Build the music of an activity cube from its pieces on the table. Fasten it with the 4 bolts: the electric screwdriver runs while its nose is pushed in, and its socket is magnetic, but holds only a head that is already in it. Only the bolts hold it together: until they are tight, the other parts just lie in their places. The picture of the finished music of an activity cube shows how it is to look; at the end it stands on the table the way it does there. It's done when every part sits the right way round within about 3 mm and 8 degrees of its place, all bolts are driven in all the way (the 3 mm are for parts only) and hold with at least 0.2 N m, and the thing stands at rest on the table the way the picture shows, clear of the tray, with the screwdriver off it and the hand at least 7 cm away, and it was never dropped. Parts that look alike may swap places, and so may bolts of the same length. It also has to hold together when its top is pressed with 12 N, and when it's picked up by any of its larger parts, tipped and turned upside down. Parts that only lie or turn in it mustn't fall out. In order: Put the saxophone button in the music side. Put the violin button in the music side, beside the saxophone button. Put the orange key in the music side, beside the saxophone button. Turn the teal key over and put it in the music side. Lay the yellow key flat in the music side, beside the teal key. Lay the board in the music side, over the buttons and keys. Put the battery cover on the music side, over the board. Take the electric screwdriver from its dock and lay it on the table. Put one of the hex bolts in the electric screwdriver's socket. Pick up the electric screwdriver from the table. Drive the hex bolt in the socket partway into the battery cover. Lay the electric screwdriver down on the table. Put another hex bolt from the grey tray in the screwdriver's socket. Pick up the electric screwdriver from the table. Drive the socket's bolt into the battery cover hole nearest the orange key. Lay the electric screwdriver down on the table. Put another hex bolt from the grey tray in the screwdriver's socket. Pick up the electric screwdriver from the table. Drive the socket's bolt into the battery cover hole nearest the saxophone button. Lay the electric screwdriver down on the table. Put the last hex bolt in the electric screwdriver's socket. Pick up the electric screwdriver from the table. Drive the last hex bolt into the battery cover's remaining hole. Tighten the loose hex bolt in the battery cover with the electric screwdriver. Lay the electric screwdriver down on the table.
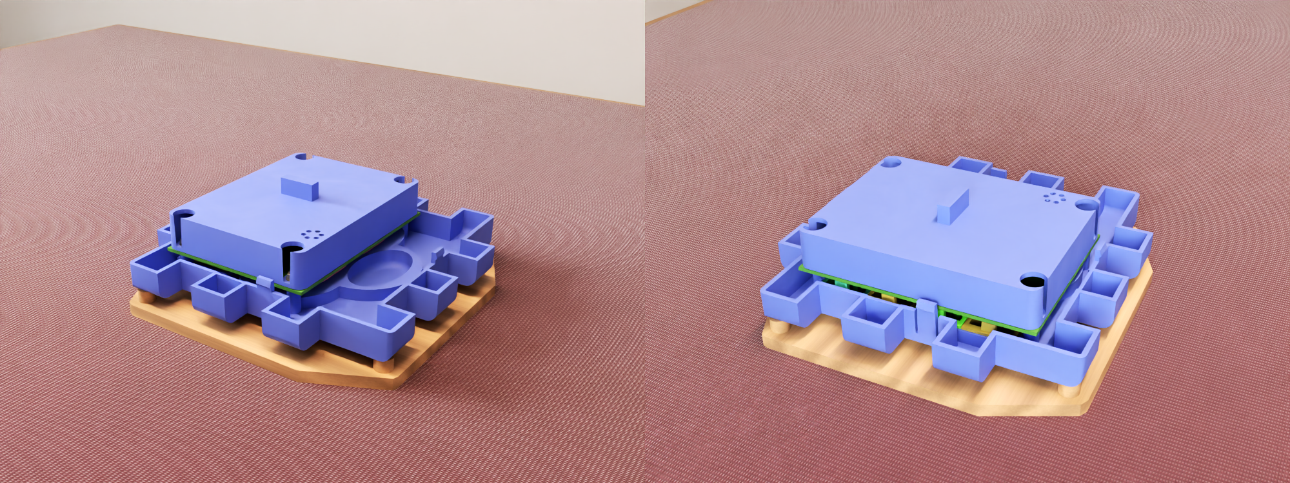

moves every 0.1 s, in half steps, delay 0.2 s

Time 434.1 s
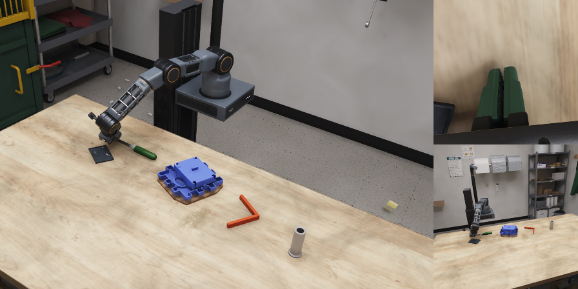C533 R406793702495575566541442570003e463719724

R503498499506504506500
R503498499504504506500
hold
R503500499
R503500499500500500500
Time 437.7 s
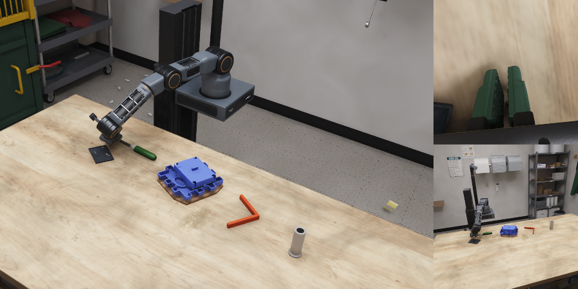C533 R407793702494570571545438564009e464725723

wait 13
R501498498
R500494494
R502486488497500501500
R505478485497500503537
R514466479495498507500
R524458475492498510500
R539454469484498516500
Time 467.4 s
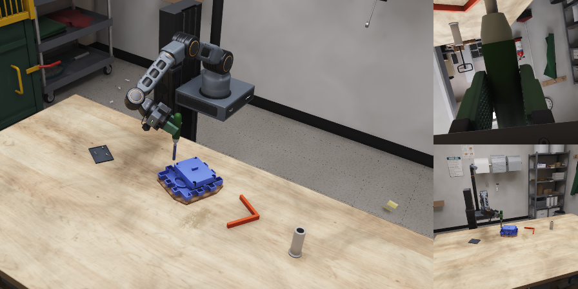C533 R481742645584550480527492596030e482687722

R461554539544508543500
R461556539542506544500
R458556540538506548500
R458556540534506548500
R458554540529504549500
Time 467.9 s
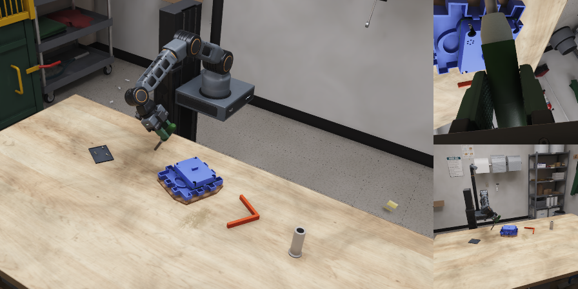C533 R471755655559581501541469586030e483685722

R456552540525500549500
R456552540521498550500
R459550538517496548500
R459550538513494547500
R458550536508492543500
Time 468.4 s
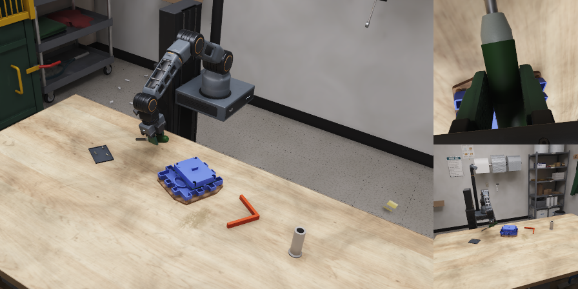C533 R460768664522595520556471578030e487684721

R456552535504490542500
R458548534500486540500
R463546532498484535500
R470544525496486528500
R478542520497490520500
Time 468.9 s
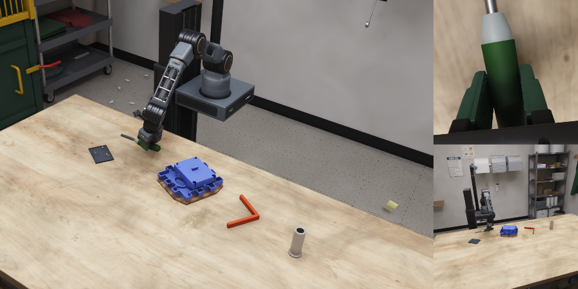C533 R448784675478594525557491582030e489683721

R487536512498492512500
R495528507
R499520504
R499510502
R500506500
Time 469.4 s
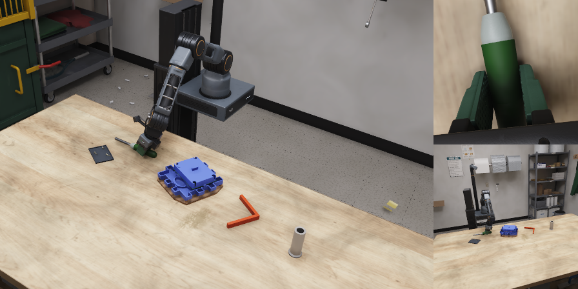C533 R443793679465591521552500586030e488685719

R500502500501500503500
hold
R502500501
R502500501500500500500
hold
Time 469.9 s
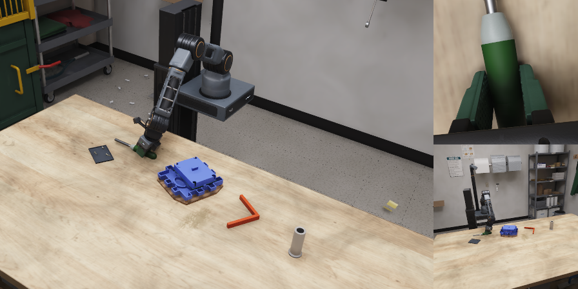C533 R443795679464591522552500586030e487687719

hold
hold
hold
hold
R500500500500500500515
R500502500500500500512
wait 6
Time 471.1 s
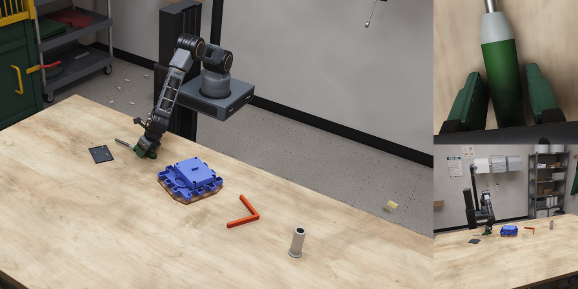C533 R443795679464591522552500586042e487687719

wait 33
R500496500
R500490500
R500480500
R500470500
R496462501500502500500
R487458502499506497500
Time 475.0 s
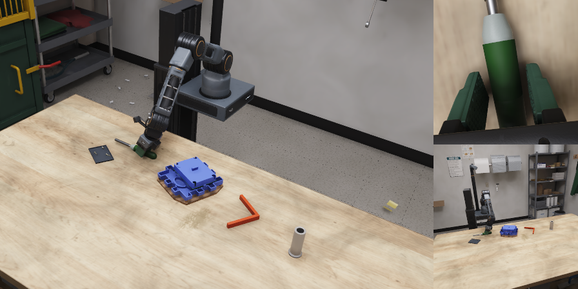C533 R443793679464591521552500586042e488685719

R470460506497514497466
R451466512493522495500
R433476515492530493500
R418484516491536490500
R412498520491538490500
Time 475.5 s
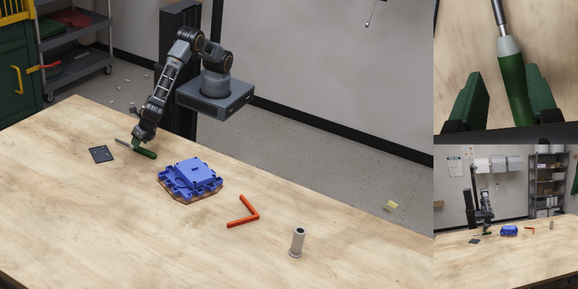C533 R437783680468592522560501580036e486681724

R412512522489538490500
R421522519490536492500
R433530515492530493500
R452532510493522495500
R468526508497516497500
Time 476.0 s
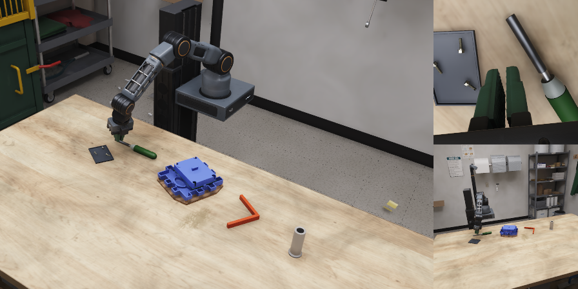C533 R414783685485596522584501555006e471691727

R483514505498508499500
R494506500
hold
R500500500500500500500
R500500500
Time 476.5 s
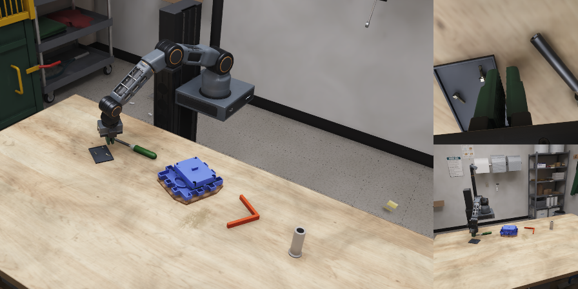C533 R406789687490597520590500544006e465699728

hold
hold
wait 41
R496502501
R489502502
R478506503
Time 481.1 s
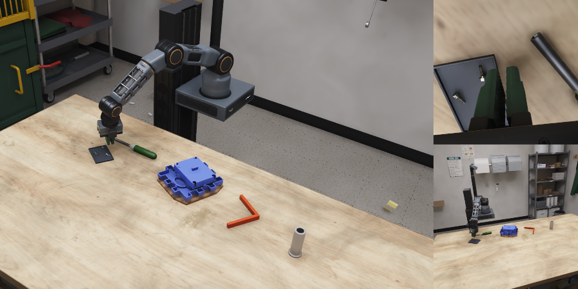C533 R406789687490597520590500544006e465700728

R471508505
R468512506
R470514506
R480514503
R489514502
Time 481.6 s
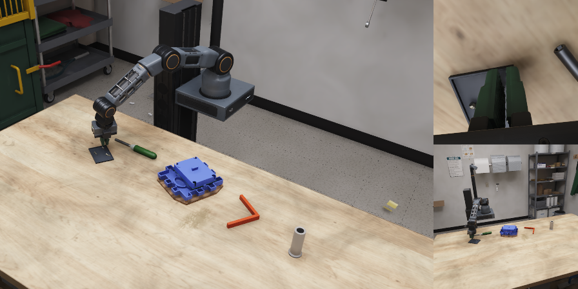C533 R400791688491598520590500544006e462705729

R496512501
R500512500
R500508500
R500506500
hold
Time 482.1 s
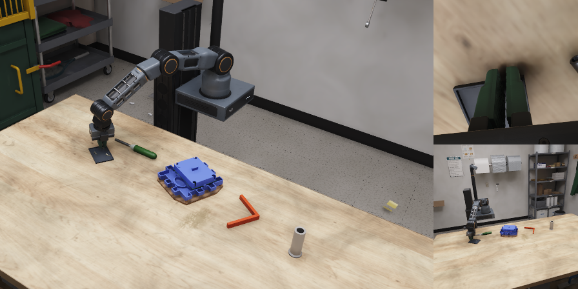C533 R398795688490597520590500544006e461711729

hold
R500500500500502500493
hold
R500500500500500500500
hold
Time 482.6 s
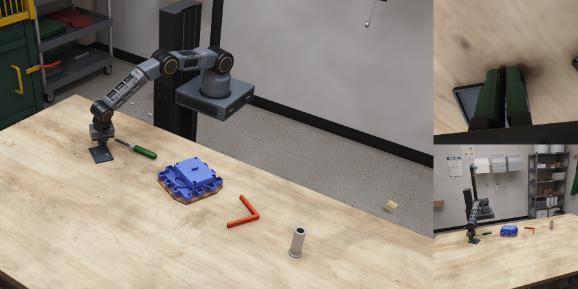C533 R397795688491597520590500543006e461711729

hold
hold
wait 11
R500498500
R500494500
R502490501
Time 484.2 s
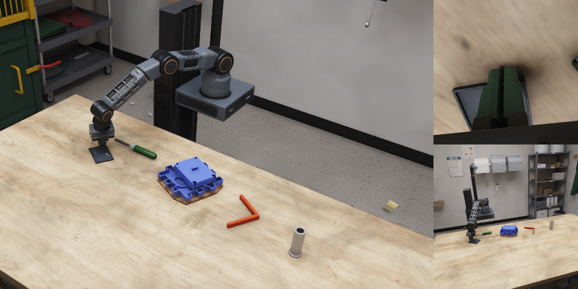C533 R397795688490597520590500543003e461711729

R502482501
R504476501497496501500
R512474508493486502500
R521472518487474502500
R535470527482462504500
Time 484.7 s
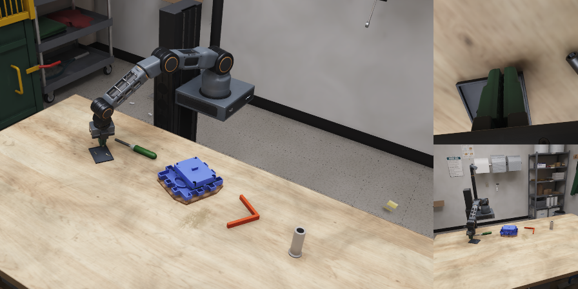C533 R398792688490598519590501544003e461707729

R543472534478454507500
R545476535479454512500
R539482533483462511500
R529488525488474509500
R518492515494484506500
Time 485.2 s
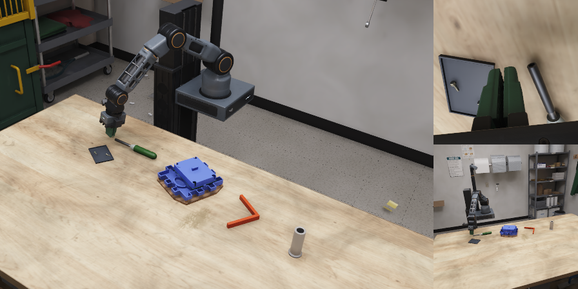C533 R407784695480598497568516571003e468682738

hold
R502500501500498500500
R500500500
hold
hold
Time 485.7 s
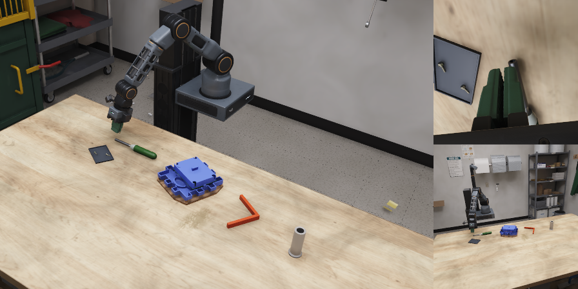C533 R411783699476596489557523579003e471676742

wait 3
B493500501
R501500498 B480500502
R500500500 B470500503
R500500500498498499500 B471500503
B483500503
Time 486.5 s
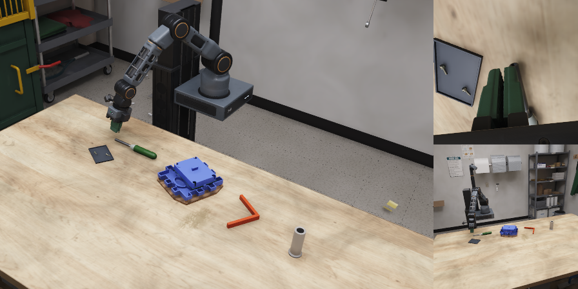C533 R410782699476596489557523579003e468676744

R503500499
R502500501502502501500
R497500503
hold
R500500500
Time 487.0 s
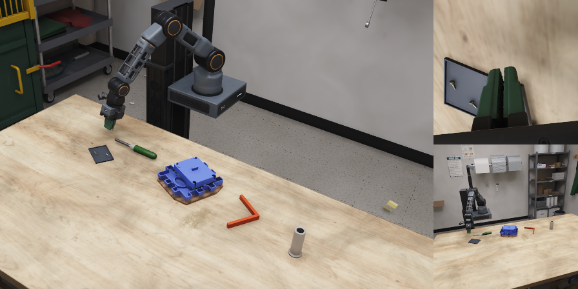C533 R402782704476596488556523580003e462675748

hold
hold
hold
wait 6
R500508500
R500516500
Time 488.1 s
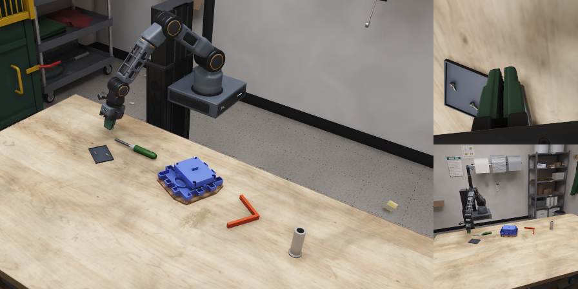C533 R402783704476596489556523579003e462676748

R503526499
R503532497
R505530498
R505526498498500499500
R505518498
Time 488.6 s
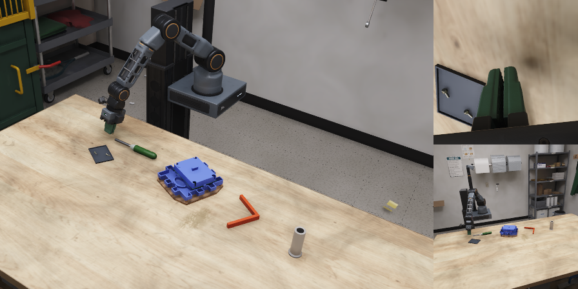C533 R402788703476597489556523579003e460678746

R503510497
R503504499
R500502500
hold
hold
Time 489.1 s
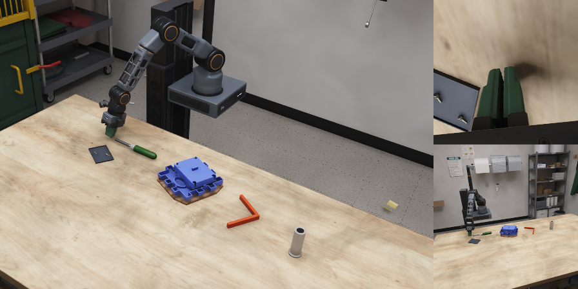C533 R403792703477596488556524579003e459681745

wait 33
R503502499
R503504499502500501500
R505506498
R505504498501500503500
R504504499
R503502499
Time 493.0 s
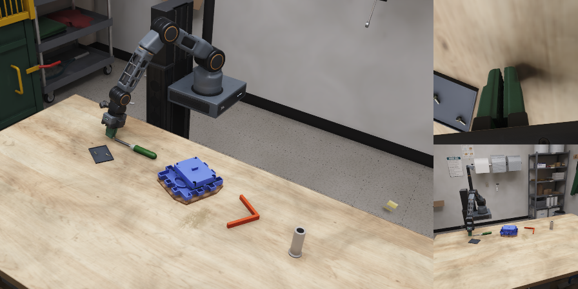C533 R404793703476597489556523579003e459681744

R503500497
R503500497
R503500499501500503500
R503502499502500505500
R503502499504500506500
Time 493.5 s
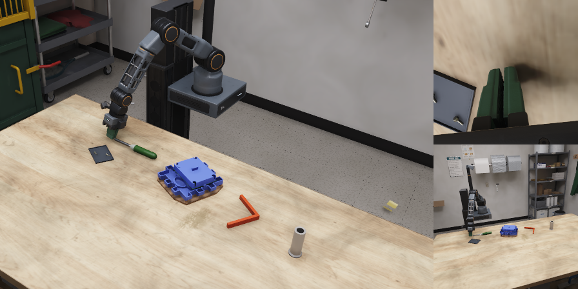C533 R405793702475596489556523579003e460681744

R503502499507498505500
R503502499512498502500
R503502499519498494500
R503500499527496489500
R503500499531494485500
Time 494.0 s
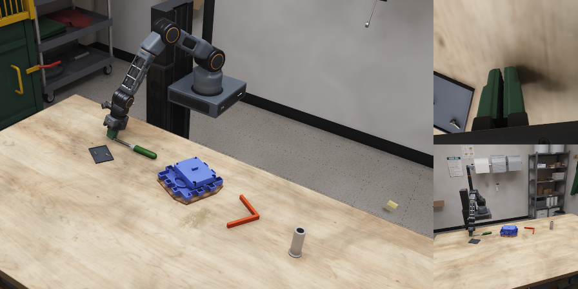C533 R405794702471596494554521581003e461682742

R503500497531494484500
R505502498532496482500
R504502499534496482500
R504500499531496484500
R503500499531498484500
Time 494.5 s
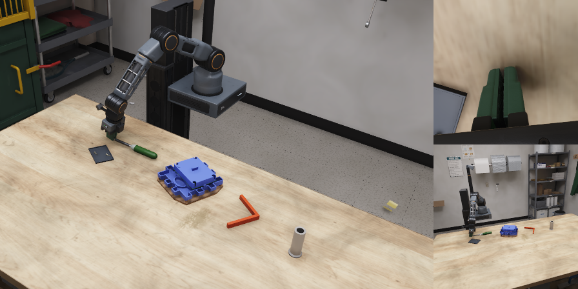C533 R405794702484597520552491585003e459690737

R502500501531498484500
R502502501534498482500
R502500501532498482500
R503502499529498483500
R503500499526500488500
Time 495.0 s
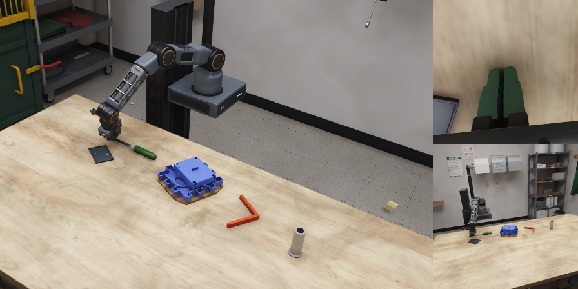C533 R406794702498588547546459579003e457705730

R504500499522500493500
R504498499515502501500
R504498499509504505500
R505498498506502506500
R505498498504502506500
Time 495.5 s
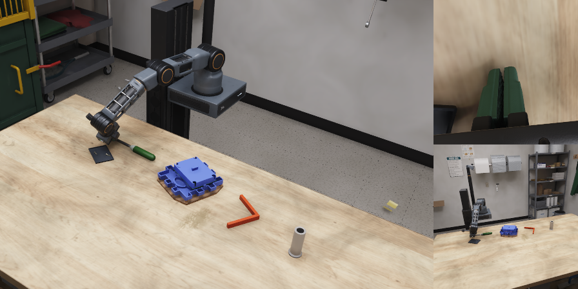C533 R406793702505576565541439568003e456722727

hold
hold
hold
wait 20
R501500498500500500514
R501500498500500500507
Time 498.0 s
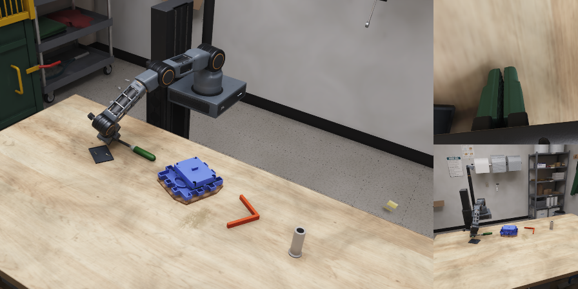C533 R407793702503573568545438565003e457723726

hold
hold
hold
hold
R499500502
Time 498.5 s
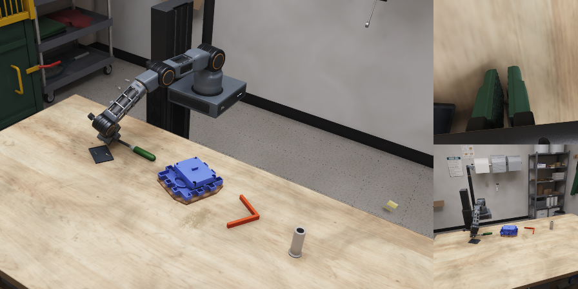C533 R407793701503573568545438565009e457723726

hold
hold
hold
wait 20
R499498497
R500492494
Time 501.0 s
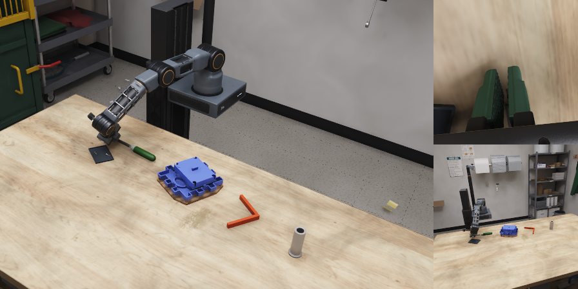C533 R407793702503573568545438565009e457723726

R502484488499500502500
R506474483499500504537
R514464478495498509500
R525456473491498514500
R541454468486498521500
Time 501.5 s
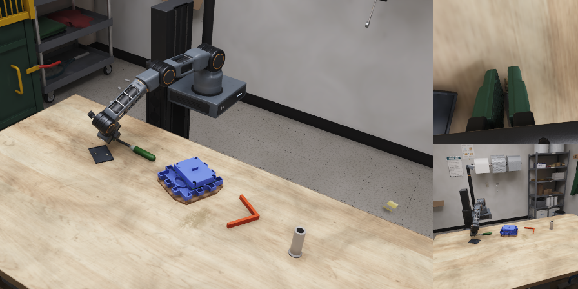C533 R407790699502574567546439565009e458722726

R553460464482498527500
R568472458477498530500
R576486455473498529500
R579500452468500525500
R578506449465502521500
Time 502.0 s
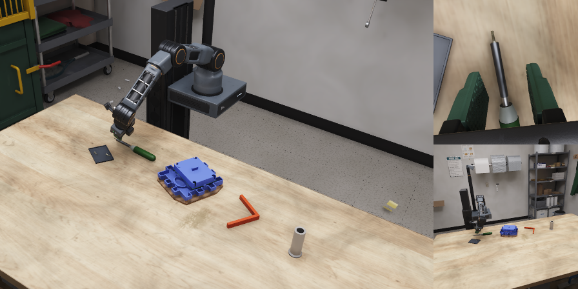C533 R421779689482582554556463575046e469698724

R571510455467502516500
R560514462472500513500
R544514473478500507500
R529512483486502504500
R513506492
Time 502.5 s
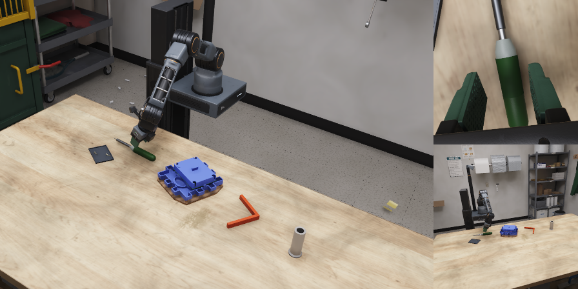C533 R440782677467590529560496580046e482685724

R506502496498500499500
R500500500
hold
hold
hold
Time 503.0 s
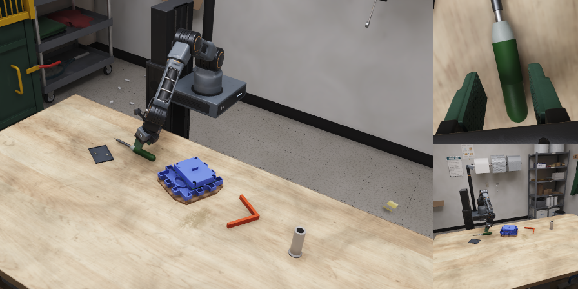C533 R443783676467591526561500579046e484684724

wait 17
R500500500500500500503
R500504500
R500510500500498500500
R500518500
R501526503499498502495
R501530503499498502500
R502532501500498500500
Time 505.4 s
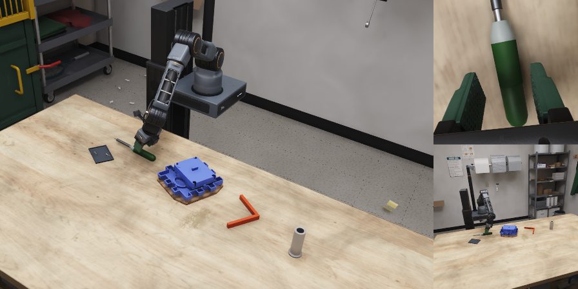C533 R443786676467591525560500580049e484685723

R502532501
R502526501
R499520502
R500512500
R500506500
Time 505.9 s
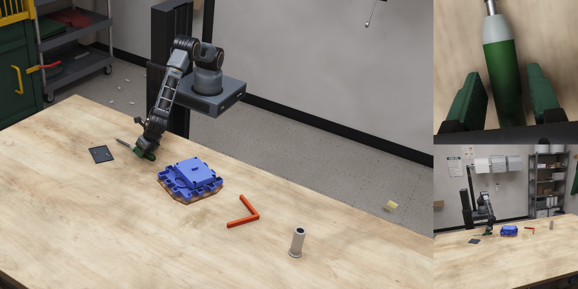C533 R443793676466591525559500581044e483689721

hold
hold
R500500500500500500460
R500500500500500500460
R500500500500500500460
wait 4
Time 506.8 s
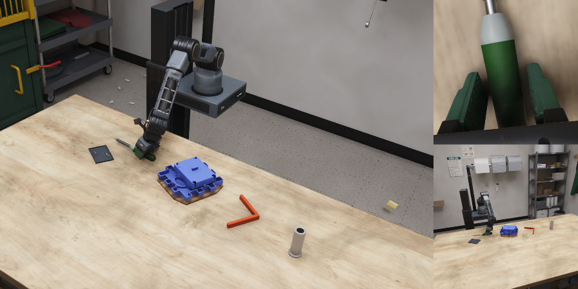C533 R443795676466591525559500581044e483690720

R500500500500500500464
hold
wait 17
R500496500
R500492500
R500482500
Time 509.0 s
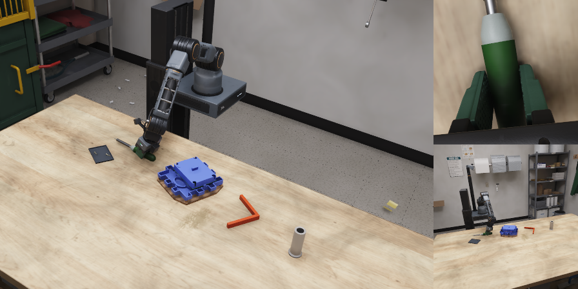C533 R443795676466591525559500581030e483690720

R500472500
R501456498
R505444498
R510428495501502498500
R513414494501504496500
